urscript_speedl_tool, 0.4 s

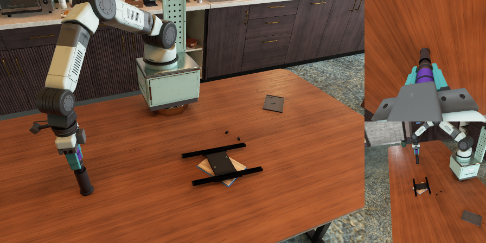R -343 597 599, 0 100 0, 18 1 -98, 37. Camera 1505, 0 59 80, 100 1 0

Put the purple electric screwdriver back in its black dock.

speedl(in_tool([0.001, -0.001, 0.010, 0.00, 0.00, 0.00]), a=5)
rq_move(255)
